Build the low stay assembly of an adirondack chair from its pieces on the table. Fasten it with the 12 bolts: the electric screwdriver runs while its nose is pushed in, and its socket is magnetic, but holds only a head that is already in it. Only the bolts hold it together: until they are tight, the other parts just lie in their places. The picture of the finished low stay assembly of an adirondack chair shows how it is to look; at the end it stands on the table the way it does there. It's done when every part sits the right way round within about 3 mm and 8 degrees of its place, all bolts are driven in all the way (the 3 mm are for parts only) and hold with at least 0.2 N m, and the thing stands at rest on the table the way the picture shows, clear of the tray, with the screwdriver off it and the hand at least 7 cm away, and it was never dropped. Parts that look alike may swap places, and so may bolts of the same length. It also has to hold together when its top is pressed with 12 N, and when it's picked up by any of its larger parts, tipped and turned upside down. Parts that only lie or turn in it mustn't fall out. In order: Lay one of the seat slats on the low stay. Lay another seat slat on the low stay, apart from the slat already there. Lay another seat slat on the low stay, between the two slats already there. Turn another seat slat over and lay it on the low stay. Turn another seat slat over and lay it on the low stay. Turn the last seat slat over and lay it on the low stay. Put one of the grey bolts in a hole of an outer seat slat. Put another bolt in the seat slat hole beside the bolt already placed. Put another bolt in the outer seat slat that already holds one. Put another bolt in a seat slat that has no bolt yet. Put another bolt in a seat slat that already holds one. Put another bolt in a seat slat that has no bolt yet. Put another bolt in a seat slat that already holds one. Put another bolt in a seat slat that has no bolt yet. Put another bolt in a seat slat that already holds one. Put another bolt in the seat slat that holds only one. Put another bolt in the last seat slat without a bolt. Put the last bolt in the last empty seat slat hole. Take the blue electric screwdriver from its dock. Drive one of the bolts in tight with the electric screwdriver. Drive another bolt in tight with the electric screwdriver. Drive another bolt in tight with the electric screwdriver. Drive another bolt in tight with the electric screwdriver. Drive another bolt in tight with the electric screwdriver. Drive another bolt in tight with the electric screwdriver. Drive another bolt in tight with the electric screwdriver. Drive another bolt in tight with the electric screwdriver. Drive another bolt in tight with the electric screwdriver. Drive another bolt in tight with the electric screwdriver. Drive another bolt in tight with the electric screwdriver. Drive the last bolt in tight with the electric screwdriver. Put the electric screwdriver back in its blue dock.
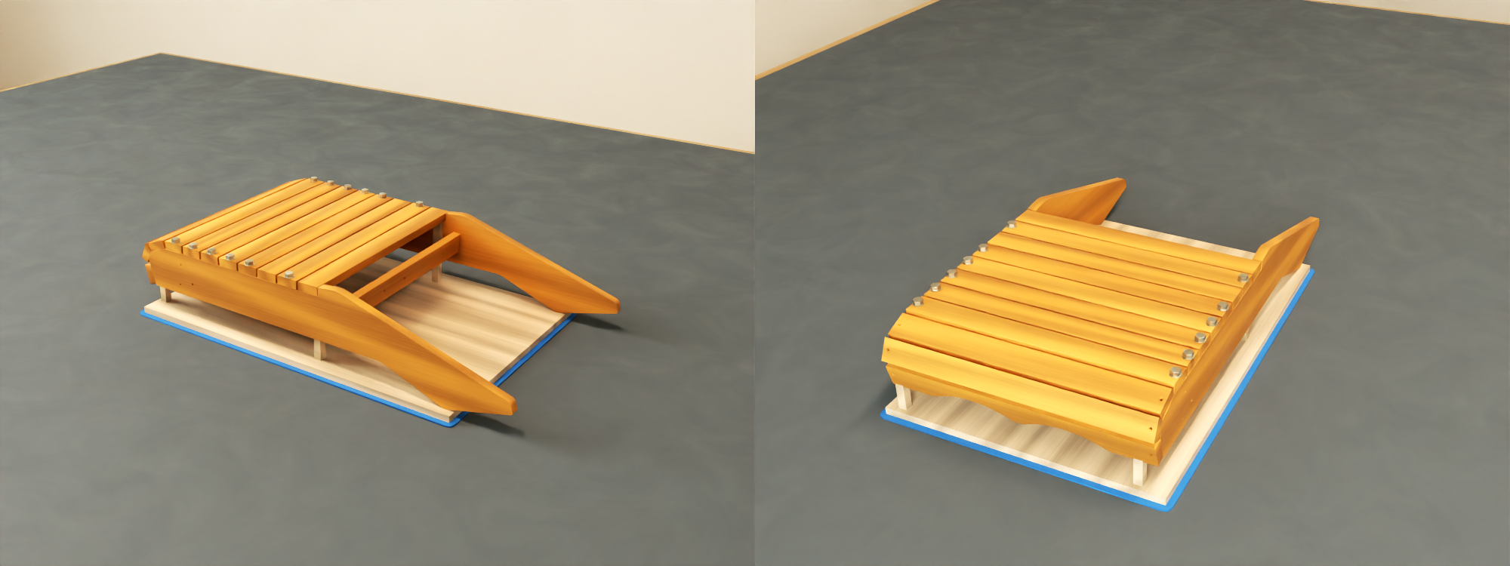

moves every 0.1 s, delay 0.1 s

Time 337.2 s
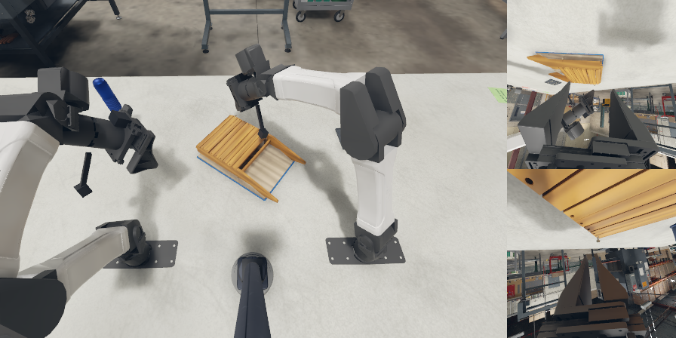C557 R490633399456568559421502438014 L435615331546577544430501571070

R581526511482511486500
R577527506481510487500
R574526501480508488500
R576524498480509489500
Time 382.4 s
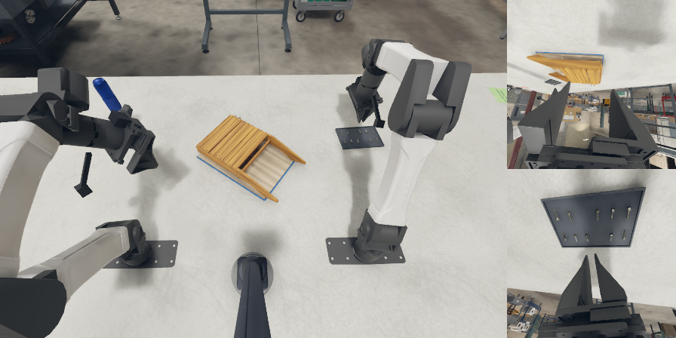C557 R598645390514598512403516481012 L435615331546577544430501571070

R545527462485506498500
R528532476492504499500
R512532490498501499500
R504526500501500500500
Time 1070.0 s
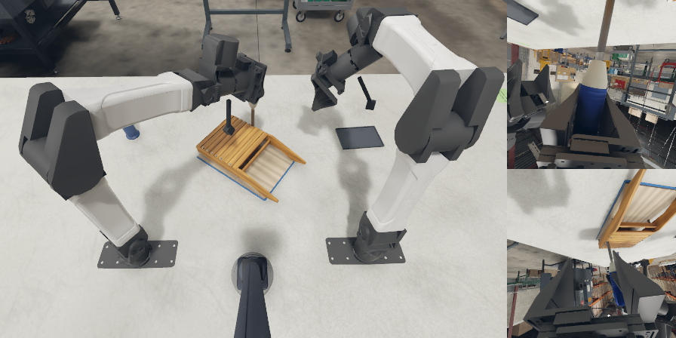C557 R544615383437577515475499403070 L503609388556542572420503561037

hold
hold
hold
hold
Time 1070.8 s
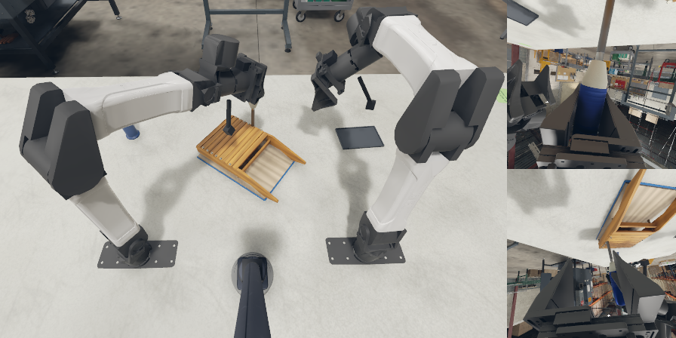C557 R544615383437577515475499403070 L503609388556542572421503561037

hold
L481572476478500517500
L481573477
L481574477
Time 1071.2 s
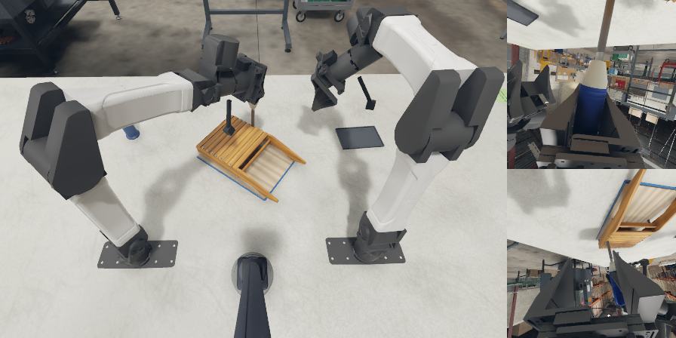C557 R544615383437577515475499403070 L503610388556542571421503561037

hold
hold
hold
hold
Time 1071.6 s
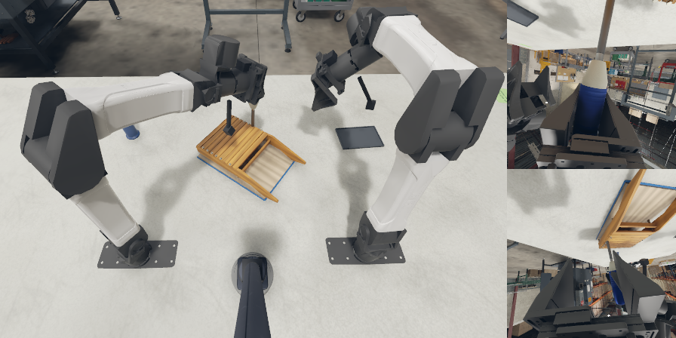C557 R544615383437577515475499403070 L503610388556542571421503561037

hold
hold
hold
hold
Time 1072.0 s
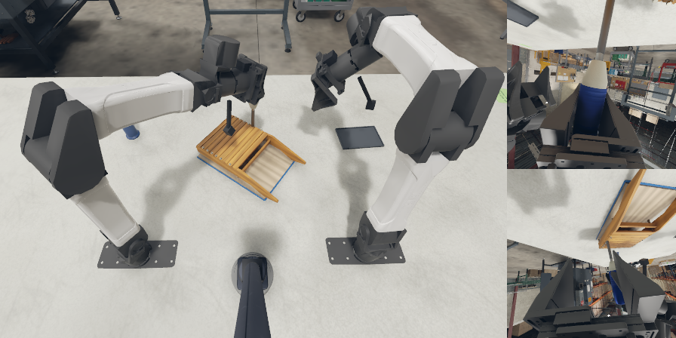C557 R544615383437577515475499403070 L503610388556542571421503561037

hold
L481572476
hold
L481572476
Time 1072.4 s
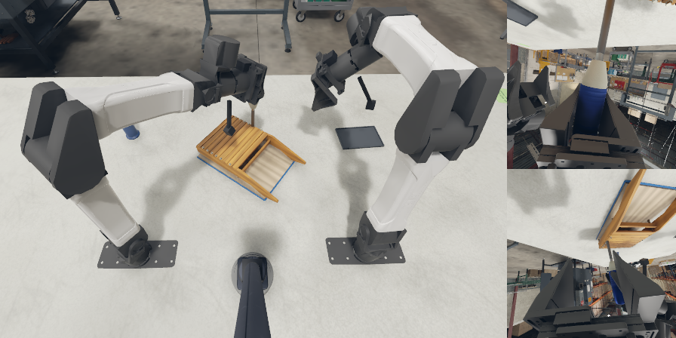C557 R544615383437577515475499403070 L503610388556542572420503560037

hold
L480572476
hold
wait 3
L483564479481500515500
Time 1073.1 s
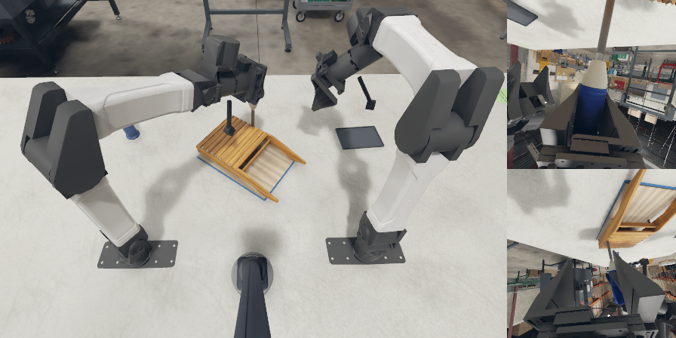C557 R544615383437577515475499403070 L503610388556542572420503560037

L490530489491500507500
L498494499501500499500
L501468502507500493500
L502451504512500490500
L503451504512500490500
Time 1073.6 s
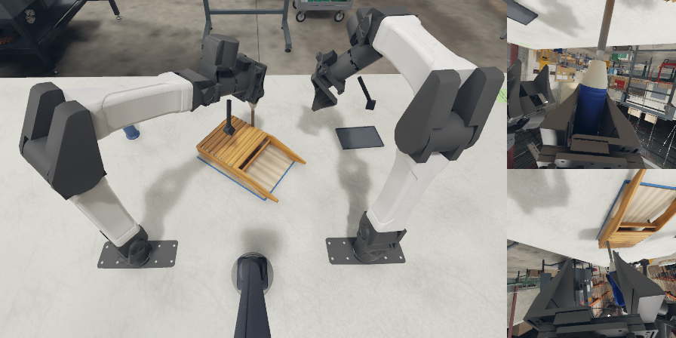C557 R544615383437577515475499403070 L502609388556541572420504560037

L504446504513500489500
L505426506519500485500
L506406507524500481500
L506399506526500480500
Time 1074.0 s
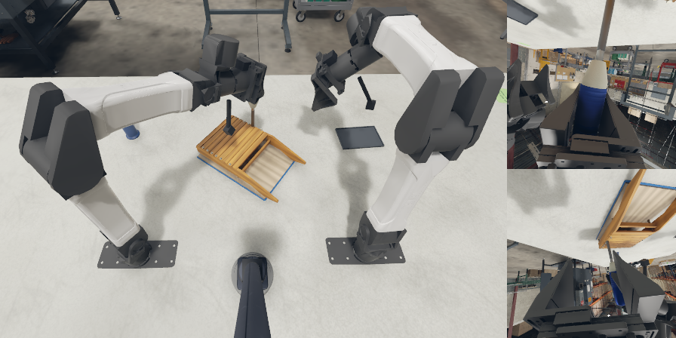C557 R544615383437577515475499403070 L502608388556540572420504560037

L505398504
L504409502522500483500
L503423502519500486500
L503444503514500490500
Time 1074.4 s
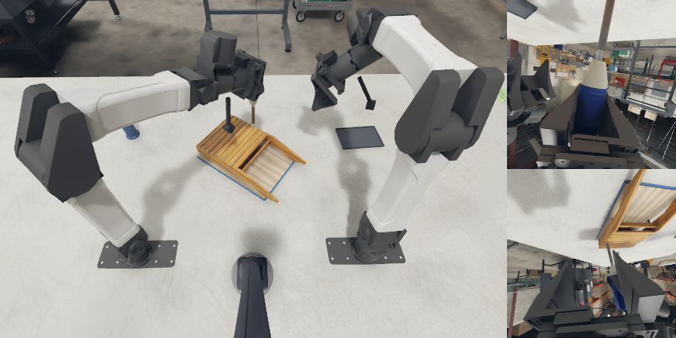C557 R544615383437577515475499403070 L502601388558534574420504560037

L504465505509500494500
L504472506
hold
hold
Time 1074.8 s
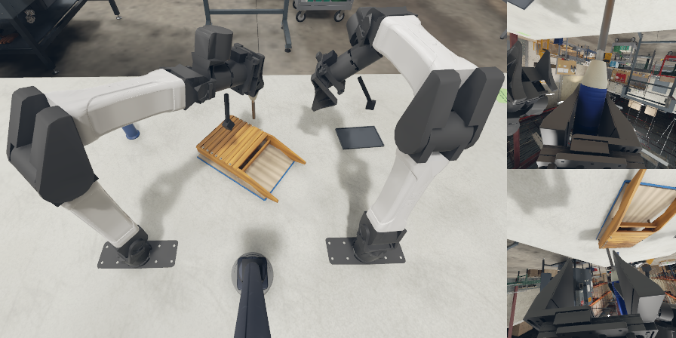C557 R544615383437577515475499403070 L502600387558534574420504560037

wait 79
L509473504507501494500
L519483497504503494500
L528487492502505493500
L535480489503507491500
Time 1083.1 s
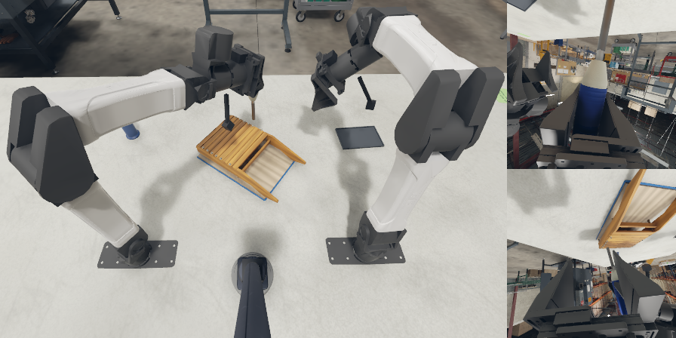C557 R544615383437577515475499403070 L503601386558535574421504561037

L535475490504507490500
L526474496505504491500
L516470503507502491500
L508464508510500491500
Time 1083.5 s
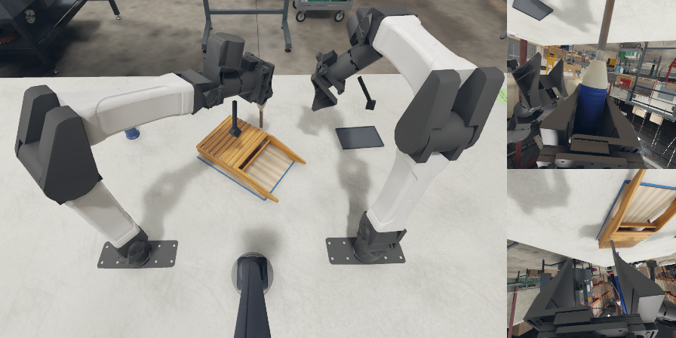C557 R544615383437577515475499403070 L509604382562537569424507564037

L504460510511499491500
hold
hold
hold
hold
hold
hold
hold
L505461508511500492500
L503466506510501495500
L501467505510501496500
L503464507511501494500
L505460508511500492500
L506459508511500491500
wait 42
L507466510510500492500
L509474511508500493500
L509476512
L510477512
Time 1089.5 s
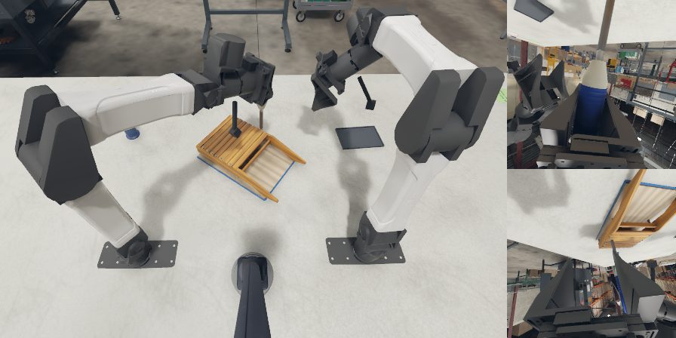C557 R544615383437577515475499403070 L509604382561537569424506564037

L510477512508500494500
L509476512
L509473512
L508473511508500493500
